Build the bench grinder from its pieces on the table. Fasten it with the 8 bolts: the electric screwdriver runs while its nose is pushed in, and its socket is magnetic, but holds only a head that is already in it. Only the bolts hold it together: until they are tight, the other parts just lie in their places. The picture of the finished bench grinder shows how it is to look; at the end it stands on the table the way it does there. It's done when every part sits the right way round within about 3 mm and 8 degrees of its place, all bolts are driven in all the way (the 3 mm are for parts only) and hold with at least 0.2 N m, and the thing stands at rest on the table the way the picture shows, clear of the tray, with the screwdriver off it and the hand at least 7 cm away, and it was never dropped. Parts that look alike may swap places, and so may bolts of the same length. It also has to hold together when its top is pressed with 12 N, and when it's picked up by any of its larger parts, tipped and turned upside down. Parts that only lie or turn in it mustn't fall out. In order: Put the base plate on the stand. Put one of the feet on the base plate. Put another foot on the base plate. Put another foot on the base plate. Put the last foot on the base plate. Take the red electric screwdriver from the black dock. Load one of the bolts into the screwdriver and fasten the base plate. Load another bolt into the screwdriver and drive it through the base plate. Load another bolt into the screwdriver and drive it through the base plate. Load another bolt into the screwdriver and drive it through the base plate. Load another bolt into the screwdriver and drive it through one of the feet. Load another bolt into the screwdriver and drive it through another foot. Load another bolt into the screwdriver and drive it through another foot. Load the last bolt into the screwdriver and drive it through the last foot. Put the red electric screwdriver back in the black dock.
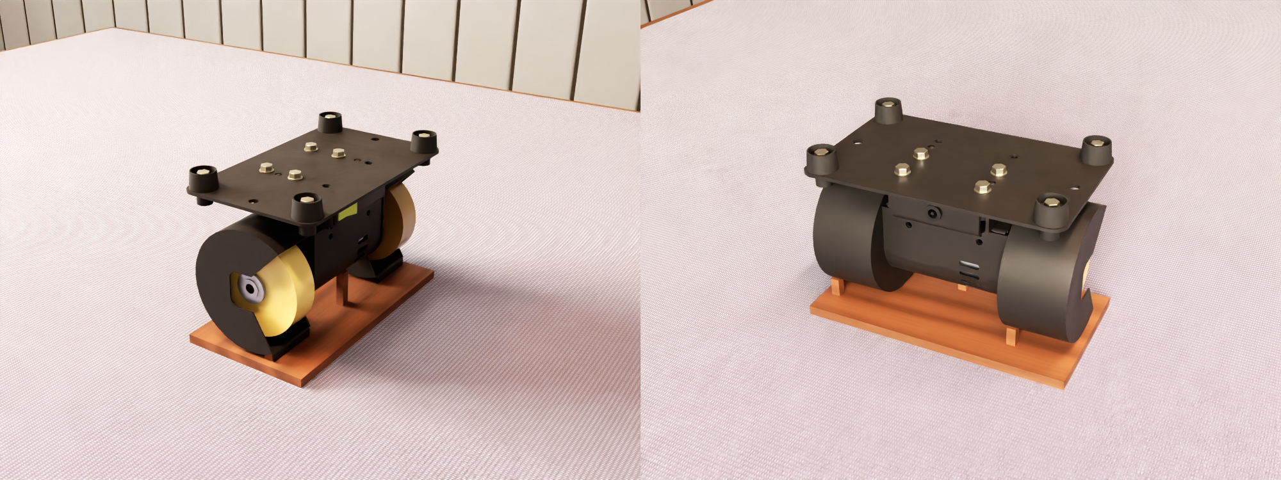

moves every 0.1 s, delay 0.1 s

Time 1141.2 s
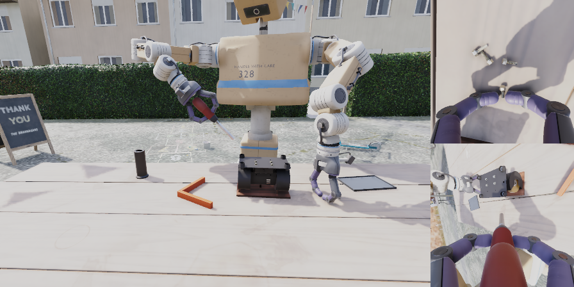C516 R497536450568572484431570519023t500480630i500519630e425473511 L582593405501600500520500402008t500512628i500487629e610492441

L501510503t500495499i500508497
Lt500491496i500516493
Lt500488495i500519490
Li500515493
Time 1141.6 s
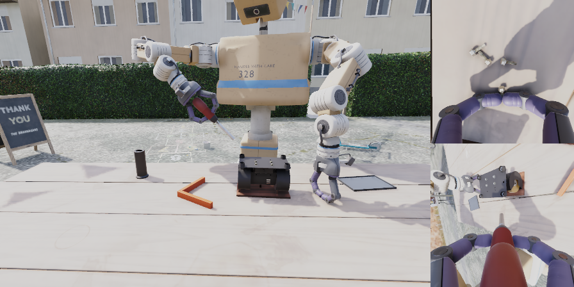C516 R497536449568572485431570519023t500480630i500519630e425473510 L582594405501600500520499402000t500508625i500492625e609493441

Lt500492498
hold
L502507504
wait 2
L502506504
L502503504
L502500503
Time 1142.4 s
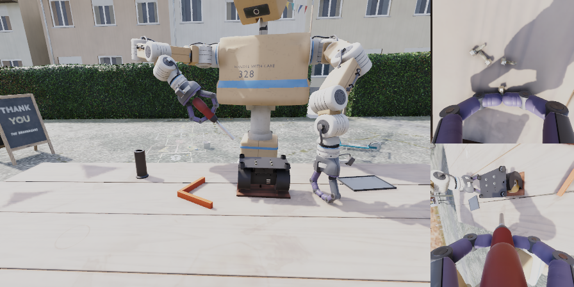C516 R497536450568572484431570519023t500480630i500519630e425473511 L582594405501600500520500402000t500508625i500492626e610493441

L502497503t500491496
Rt500513493 L502495503
L501493503i500515490
L501490503
